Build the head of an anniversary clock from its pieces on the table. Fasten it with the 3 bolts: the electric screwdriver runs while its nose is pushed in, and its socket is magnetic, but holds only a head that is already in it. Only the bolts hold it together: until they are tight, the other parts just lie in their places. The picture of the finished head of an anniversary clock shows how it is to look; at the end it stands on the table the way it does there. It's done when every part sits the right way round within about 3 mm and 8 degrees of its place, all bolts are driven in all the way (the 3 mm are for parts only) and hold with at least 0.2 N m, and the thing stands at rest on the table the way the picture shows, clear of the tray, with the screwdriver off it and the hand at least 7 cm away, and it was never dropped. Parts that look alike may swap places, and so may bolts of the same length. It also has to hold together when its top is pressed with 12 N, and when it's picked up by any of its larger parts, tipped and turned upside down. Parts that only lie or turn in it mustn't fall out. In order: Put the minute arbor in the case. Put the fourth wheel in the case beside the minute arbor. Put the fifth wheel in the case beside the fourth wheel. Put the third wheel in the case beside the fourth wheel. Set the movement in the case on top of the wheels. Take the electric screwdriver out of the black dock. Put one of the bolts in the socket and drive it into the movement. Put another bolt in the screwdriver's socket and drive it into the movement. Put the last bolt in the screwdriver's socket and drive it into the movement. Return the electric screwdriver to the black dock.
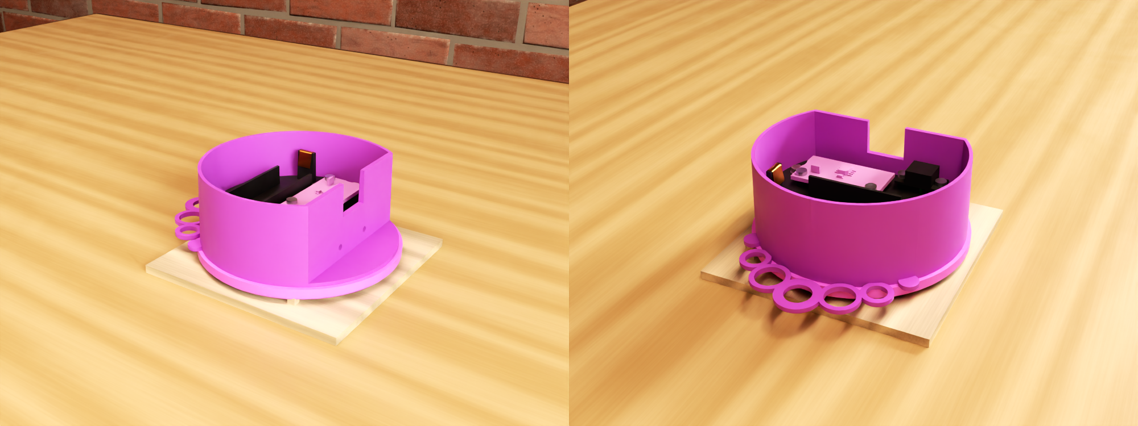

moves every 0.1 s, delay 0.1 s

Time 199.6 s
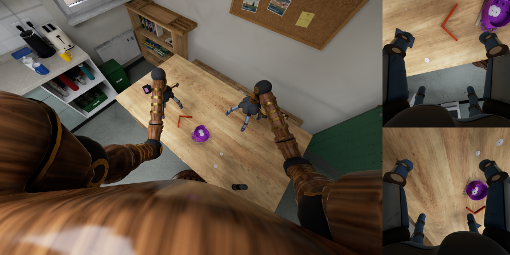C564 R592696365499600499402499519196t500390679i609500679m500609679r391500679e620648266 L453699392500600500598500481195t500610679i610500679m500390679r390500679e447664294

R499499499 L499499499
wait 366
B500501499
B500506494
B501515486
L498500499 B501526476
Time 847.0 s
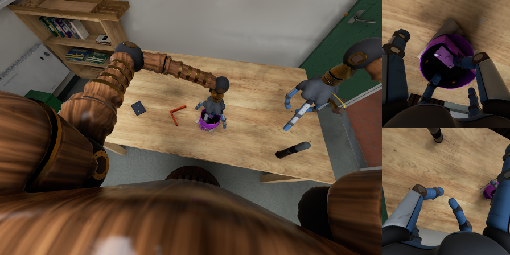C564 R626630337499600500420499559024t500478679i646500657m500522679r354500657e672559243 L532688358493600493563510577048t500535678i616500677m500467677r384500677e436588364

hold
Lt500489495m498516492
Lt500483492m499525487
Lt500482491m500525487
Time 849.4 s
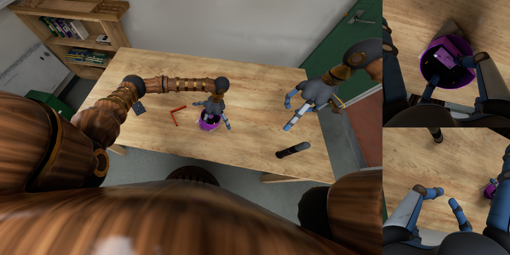C564 R626630337499600500420499559024t500478679i646500657m500522679r354500657e672559243 L532688358493600494563509577057t500538679i646500657m500461679r354500657e432611354

L498497498
L498493498t500502500
L498487498t500501500
L499482498
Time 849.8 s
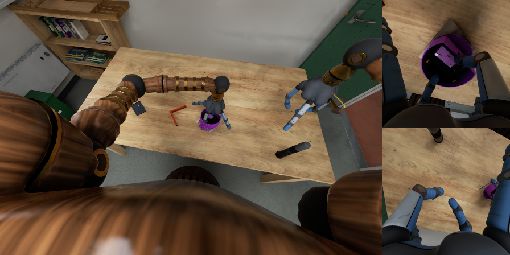C564 R626630337499600500420499559024t500478679i646500657m500522679r354500657e672559243 L532685358493600494563509577063t500539679i646500657m500457680r354500657e432611354

L499476499501499499500t500499500m500501500
L499471500501500499500m500506498
L499466500502500498500m500507498
L499464499503500497500
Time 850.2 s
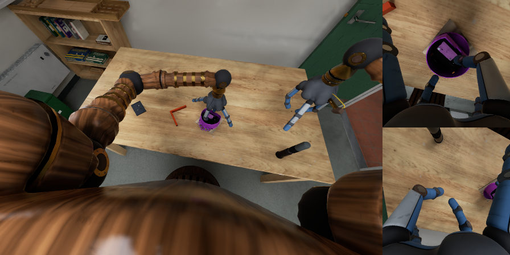C564 R626630337499600500420499559024t500478679i646500657m500522679r354500657e672559243 L532675358495600496563507577062t500539679i646500657m500457680r354500657e431607356

L498467499503500497500
L499472499502501498500
L499479499502501498500m500501500
L499487499
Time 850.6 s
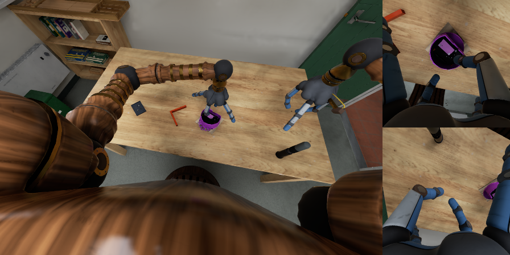C564 R626630337499600500420499559024t500478679i646500657m500522679r354500657e672559243 L532661358499600500564500577059t500539679i646500657m500460679r354500657e428602358

hold
L499498499
hold
hold
hold
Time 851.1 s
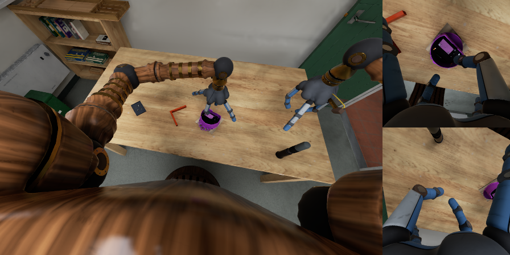C564 R626630337499600500420499559024t500478679i646500657m500522679r354500657e672559243 L532659358500600501564500577058t500539679i646500657m500461679r354500657e428601358

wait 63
Rt500497501i499500501m500503501r502500501
Rt500477507i491500507m500522506r509500507
Rt500457508i478500515m500552508r521500514
Rt500430501i470500518m500573501r529500517
Rt500439494i473500514m500557496r527500514
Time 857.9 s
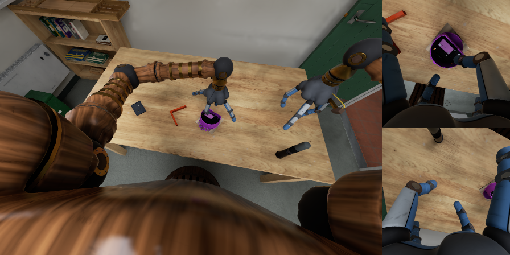C564 R626630337499600500420499559119t500431687i626500671m500570688r374500671e672559243 L532659358500600501564500577058t500539679i646500657m500461679r354500657e428601358

Rt500460492m500540491
Rr507500503
Rt500493498
hold
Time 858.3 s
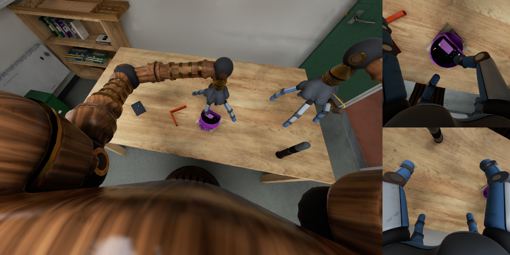C564 R626630337499600500420499559196t500391679i610500679m500609679r390500679e672559243 L532659358500600501564500577058t500539679i646500657m500461679r354500657e428601358

Rt500499499
Rt500501500
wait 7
Ri499500500m500499500r501500500
R501500495t500506500i493500500m500494500r507500500
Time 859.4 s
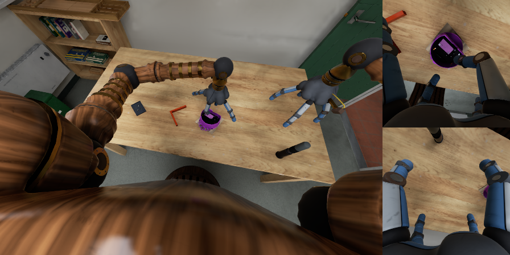C564 R626630337499600500420499559196t500390679i609500679m500609679r390500679e672559243 L532659358500600501564500577058t500539679i646500657m500461679r354500657e428601358

R505501490t500512500i488500500m500489500r512500500
R509500480t500511500i488500500m500489500r512500500
R514499469500501500500t500508500i489500500m500489500r512500500
R517499461t500505500i488500500m500489500r512500500
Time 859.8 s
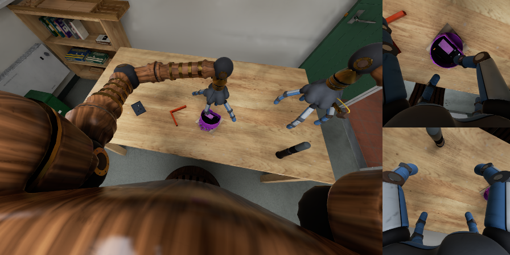C565 R631631329499600500420499560173t500404679i595500679m500596679r405500679e672560233 L532659358500600500564500577058t500539679i646500657m500461679r354500657e428601358

R517499457500501500500t500505500i488500500m500489500r512500500
R517499456499502500500t500506500i488500500m500489500r512500500
R517498456t500508500i488500500m500489500r512500500e493499453
R516498458499501500500t500508500i488500500m500489500r512500500
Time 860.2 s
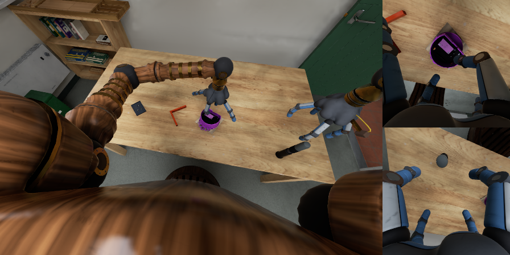C564 R639631311499600500421499561151t500412679i580500679m500582679r420500679e670562211 L532660358500600501564500577058t500539679i646500657m500461679r354500657e428601358

R515499460t500509500i488500500m500489500r512500500
R512500468499501500500t500509500i488500500m500489500r512500500
R509499478t500509500i488500500m500488500r512500500
R504499488t500509500i488500500m500488500r512500500
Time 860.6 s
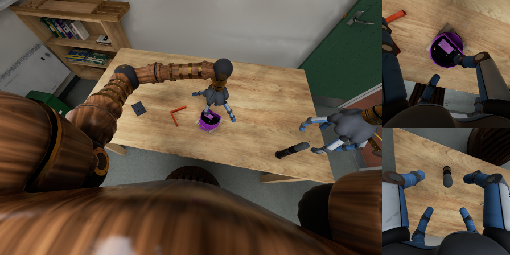C564 R645632297499600500422499562125t500423679i565500679m500568679r435500679e665563195 L532660358500600501564500577058t500539679i646500657m500461679r354500657e428602359

Rt500509500i488500500m500488500r512500500
R499499499t500511500i495500500m500488500r505500500
Rt500512500i495500500m500494500r505500500
Rt500512500i496500500m500495500r504500500
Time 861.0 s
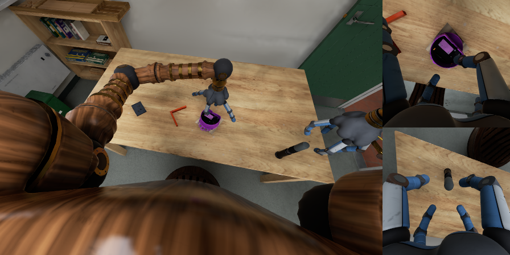C564 R645632296499600499422499562099t500437679i555500679m500555679r445500679e665563194 L532660358500600501564500577058t500539679i646500657m500461679r354500657e428602358

Rt500504500i498500500r502500500
Rt500506498i488500497m500488497r511500497
Rt500514496i478500493m500478493r522500493
Rt500519494i473500490m500473490r528500490
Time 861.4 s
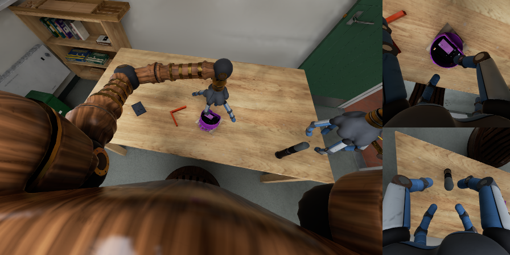C564 R645632296499600499422500562075t500448677i542500676m500543676r457500676e665563194 L532660358500600501564500577058t500539679i646500657m500461679r354500657e428602358

Rt500499502i509500503m500509503r491500503
Rt500493503
Rt500492503i519500506
hold
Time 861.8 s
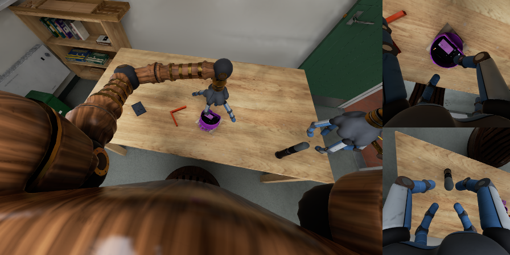C564 R645632296499600499422500562081t500449678i549500679m500549679r451500679e665563194 L532660358500600501564500577058t500539679i646500657m500461679r354500657e428602358

hold
Rm500501500
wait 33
R499502499
R499505499
R497510500
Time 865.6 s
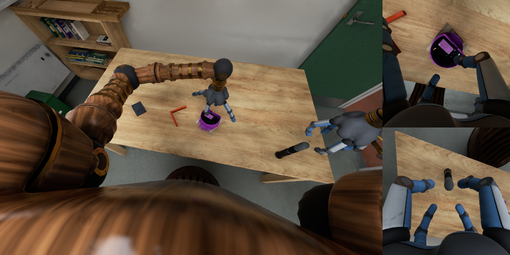C564 R645633296499600499422500562083t500449679i551500679m500551679r449500679e665564194 L532660358500600501564500577058t500539679i646500657m500461679r354500657e428602358

R495515500499500499500t500502500i498500500m500497500r502500500
R495520501t500507500i492500500m500491500r508500500
R494522501499500499500t500511500i489500500m500489500r511500500
R495522500t500505499i492500498m500492498r508500498
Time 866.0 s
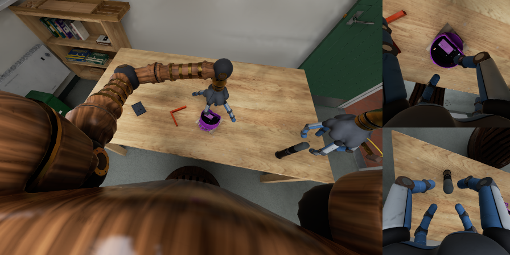C564 R644641297500600498422501562073t500453679i547500679m500546679r453500679e665568196 L532660358500600501564500577058t500539679i646500657m500461679r354500657e428602358

R496520500t500512496i481500493m500481493r519500493
R497519499t500519492i472500487m500471487r529500487
R498518499t500520492i473500488m500473487r527500488e500508503
R499517499t500511496i486500494m500486494r514500494
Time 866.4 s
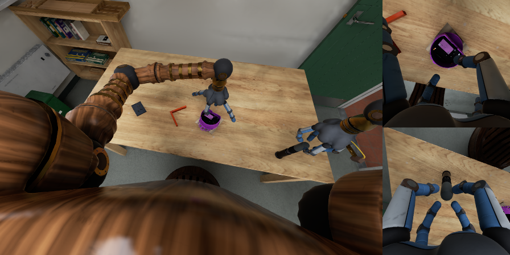C564 R642650297500600498422501562031t500472673i523499670m500522670r477500670e665573197 L532660358500600501564500577058t500539679i646500657m500461679r354500657e428602358

R500519498t500485507i520502510m501522510r480501509
R501525498t500482509i523502512m501527512r477502512
R501525499t500482508i525502511m501528511r475502511
R499509499t500496501i506500502m500507502r493500502
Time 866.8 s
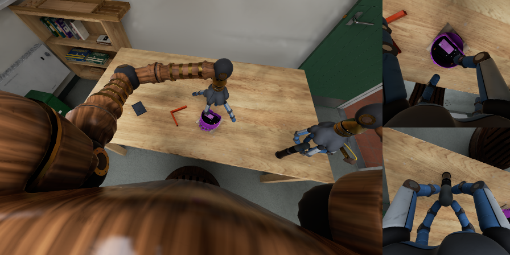C564 R643657297500600497422501562063t500459680i541500680m500541680r459500680e665577197 L532660359500600501564500577058t500539679i646500657m500461679r354500657e429602359

R498501498t500503498i496500498m500496498r503500498
R497499498m500493497r506499497
hold
Rt500501500
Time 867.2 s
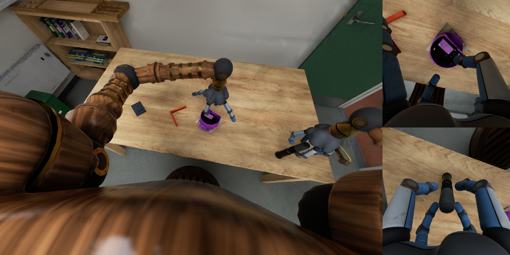C564 R643659297500600498422501562062t500459679i541501679m500541679r459500679e664577197 L532660358500600501564500577058t500539679i646500657m500461679r354500657e428602358

Rr501500500
hold
hold
hold
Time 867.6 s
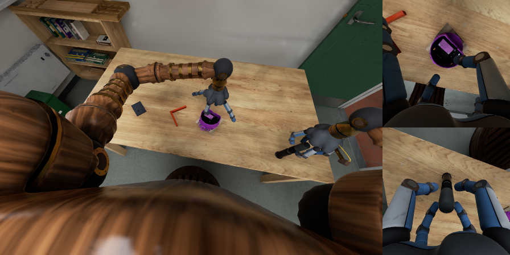C564 R643659297500600498422501562061t500460679i541501679m500541679r460500679e664577197 L532660358500600501564500577058t500539679i646500657m500461679r354500657e428602358

Rt500501500i498499500m500499500r501500500
Rt500505500i494499500m500496500r505500500
Rm500496500
Rt500505500i494500500m500495500r505500500
Rt500505500i494500500m500495500r505500500
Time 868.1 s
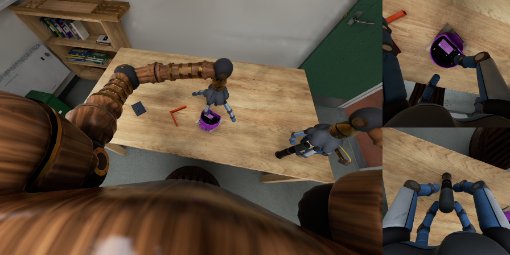C564 R643659297500600498422501562052t500465679i535500679m500536679r465500679e664577197 L532660358500600501564500577058t500539679i646500657m500461679r354500657e428602358

Rt500505500i494500500m500495500r505500500
Rt500505500i494500500m500495500r505500500
Rt500505500i494500500m500495500r505500500
Rt500505500i494500499m500495500r505500500
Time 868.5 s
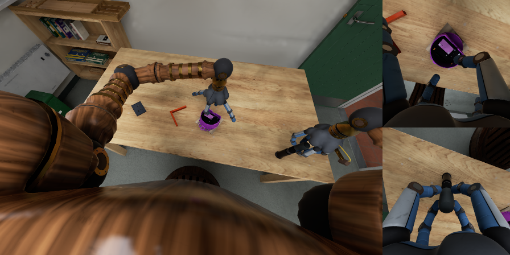C564 R643659297500600498422501562041t500471679i529500679m500531679r470500679e664577197 L532660358500600501564500577058t500539679i646500657m500461679r354500657e428602358

Rt500505500i494500499m500495500r505500500
Rt500500499i499500499m500495500r502500500
Rt500503499i495500498m500496499r504500498
Rt500512494i483500491m500485492r516500491
Rt500520490i472500484m500475485r527500485
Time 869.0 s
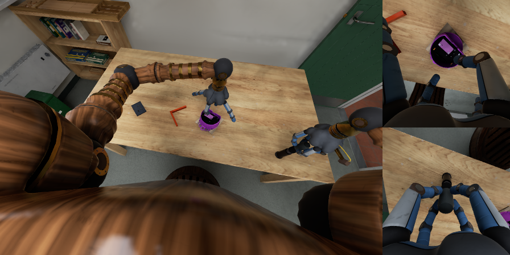C564 R643659297500600498422501562034t500474679i526500679m500527679r473500679e664577196 L532660358500600501564500577058t500539679i646500657m500461679r354500657e428602358

Rt500522487i468500480m500470481r531500481
hold
Rt500521488
Rm499471482
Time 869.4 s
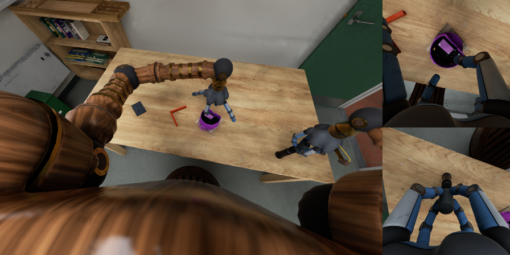C564 R643659297500600498422501562031t500476678i524500678m501526678r474500678e664577196 L532660358500600501564500577058t500539679i646500657m500461679r354500657e428602358

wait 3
Lt500507502m500493502
Rr530499482 Lt500524505m500472506
Lt500552504m500449504
Lt500555499m500443498
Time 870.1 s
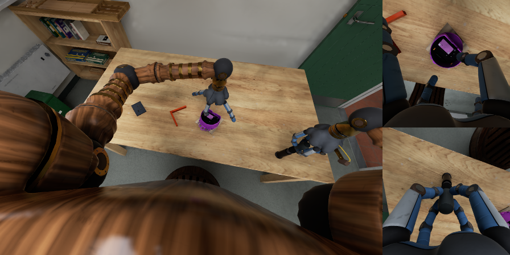C564 R643659297500600498422501562031t500476678i524500678m501526678r474500678e664577197 L532660358500600501564500577113t500567684i646500657m500434685r354500657e428602358

Lt500540495m500456494
Lt500520495
Ri469500481 Lt500510498m500491497
Lt500506499
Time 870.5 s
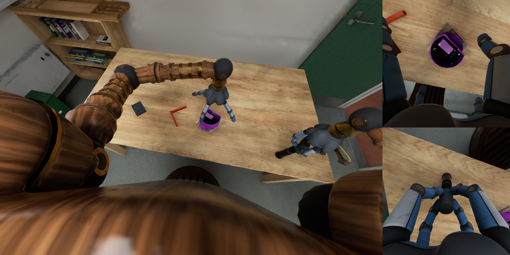C564 R643659297500600498422501562031t500476678i524500678m501526678r474500678e664577197 L532660358500600501564500577195t500608679i646500657m500391679r354500657e428602358

hold
Lt500500499
Lt500498500
hold
hold
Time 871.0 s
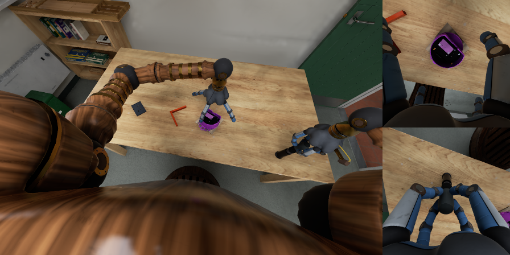C564 R643659297500600498422501562031t500476678i524500678m501526678r474500678e664577197 L532660358500600501564500577195t500610679i646500657m500390679r354500657e428602358

Rm499470482
hold
hold
hold
hold
hold
hold
Rr530498482
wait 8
Rm499470481
hold
hold
hold
hold
L496500500500498500500t500494500m500506500
R499496500 L492501500501496500500t500488500m500511500
R499493500 L485502501501492499500t500489500m500512500
R499489499 L476502503500487499500t500491500m500511500
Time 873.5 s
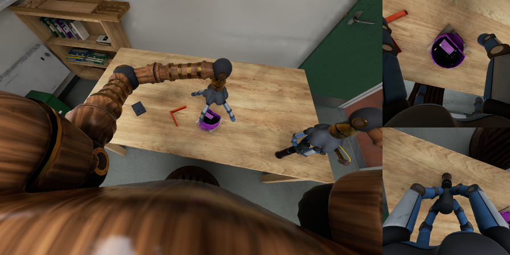C564 R643659297500600498422501562031t500476678i524500678m501526678r474500678e664577197 L529661359500600501560499580181t500600679i646500657m500399679r354500657e424603357

R498483499 L467502506500482500500t500494500m500511500e472505491
R498478500r529498483 L459502508500477500500t500495500m500511500e463492494
R499474500 L453502509500474500500t500495500m500511500e458492491
R498471500 L450503509499472500500t500493500m500511500
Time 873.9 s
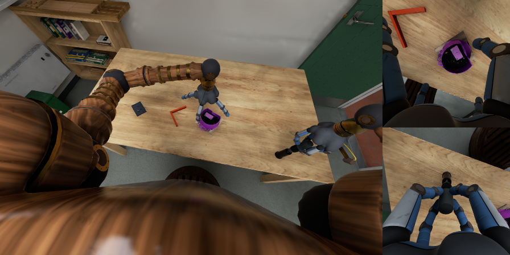C564 R643652297500600498422502562031t500476678i524500678m500526678r474500678e665573197 L515662362500600502534498594159t500592679i646500657m500413679r354500657e408603353

R498467500 L450503508499471500500t500492500m500511500
R498465500 L449503509500471501500t500492500m500511500e459499481
R496466502 L449503510500471501500t500492500m500512500e458487484
R492469505i469499481 L449503511499471500500t500492500m500512500
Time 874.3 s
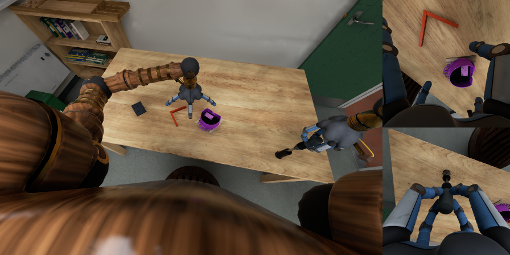C564 R643638297500600498422501562031t500476678i524500678m500526678r474500678e666565197 L493664366500600501490499599135t500582679i646500657m500427679r354500657e389603344

R486475511500499501500 L449504510499471500500t500492500m500512500
R479480517500498501500e508490527 L450504510500471501500t500492500m500512500
R472487522500498502500 L450504510500471501500t500491500m500512500e470506472
R467492527501498502500e509498542 L449504510500472500500t500489500m500512500
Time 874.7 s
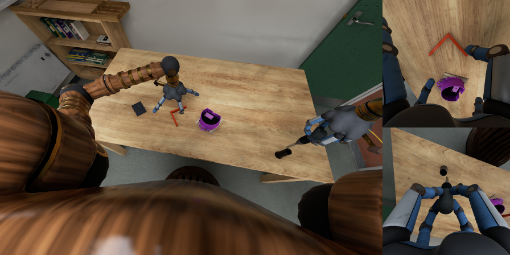C564 R636630303499600498421501561031t500476678i524500678m500526678r474500678e670564208 L472667371500600501448499585110t500571679i646500657m500441679r354500657e374608330

R463495530501498503500 L450505510500472500500t500488500m500513498e475511471
R462493532501498503500e507498550 L450502511500471501500t500488500m500513493
R461497531501497503500 L450504509499471501500t500487500m500512489e477500477
R461494532501497503500 L449501510500471501500t500487499m500511486e475485478
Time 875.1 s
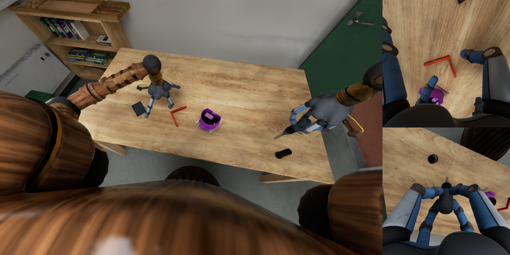C564 R622627315496600499419497559031t500476678i524500678m500526678r474500678e672561223 L453667375500600500419500559083t500558679i646500657m500456676r354500657e365609320

R460497531501498503500 L449503509500471500500t500487493m500511490
R460497531502498503500 L450503509500471500500t500487488m500511495e485502475
R461497532502497503500 L450503510500471500500t500489487m500510499
R461497532502497503500 L450503510500471501500t500488491m500512500
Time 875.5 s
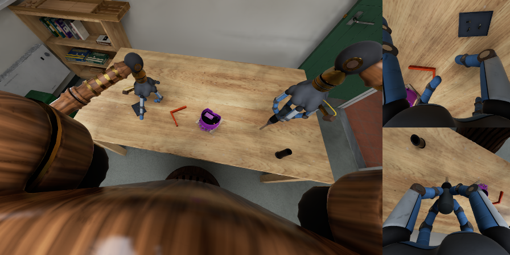C564 R603626331492600500417493555031t500476678i524500678m500526678r474500678e671563251 L428669380500600499401500513047t500538670i646500657m500472663r354500657e354608305

R461497532502498503500e489503550 L451504509500472501500t500491495m500505500
R462497532502498503500m498470481 L453503509500473501500t500494498m500505499e494503484
R462496532501498503500 L458502508500475500500t500496500m500503500
R462495531502498503500 L465501507501480501500t500496500
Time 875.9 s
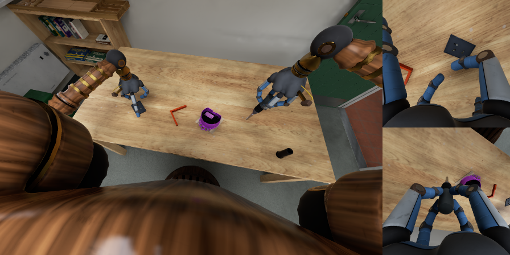C565 R588625344488599501416490553031t500476678i524500678m500526678r474500678e668561267 L410669384500600499403499475029t500528663i646500657m500479663r354500657e352609298

R462497530502497503500 L475503504500485501500t500496500
R463496531502497503500 L483500502500490501500t500494500
R463497531502498503500e477503540 L491499501501495501500t500495500
R464497529502498503500 L497499500t500498500e500498501
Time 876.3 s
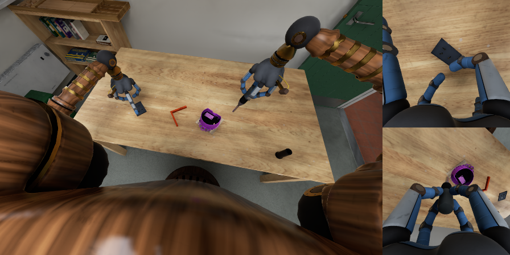C564 R572625358484599501414486549031t500476678i524500678m500526678r474499678e659564287 L398671387500600498412499452021t500522663i646500657m500482663r354500657e351611294

R468496525502498503500e479502532 Lt500499499i499500501m500504498r501500501
R474497521502499503500 L501500498500500500500t500498500i499500500m500501500r499500500
R481495516502499502500
R489497509 Li502500498
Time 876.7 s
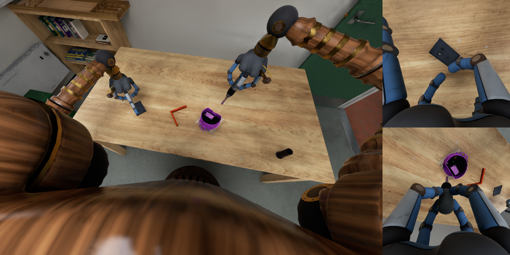C565 R556623371480598502413482547030t500476678i524500678m500526678r474499678e649563302 L397670387500600499413499451015t500519663i644500660m500484662r353500657e351610294

R495498504 Lm500499500r501500501
R499498501501500501500 Li505500496m500499500
Li504500496
R501499498 Li502500498
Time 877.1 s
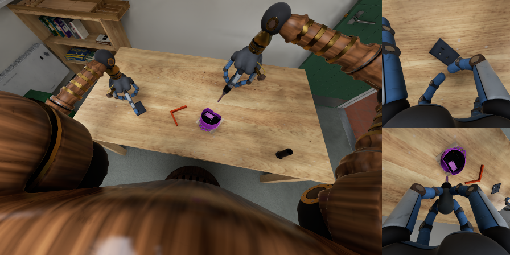C565 R554623373480598503413481546030t500476678i524500678m500526678r474499678e647564304 L397670387500600499413499451015t500518663i645500658m500483663r354500657e351610294

Rm499470481
hold
hold
hold
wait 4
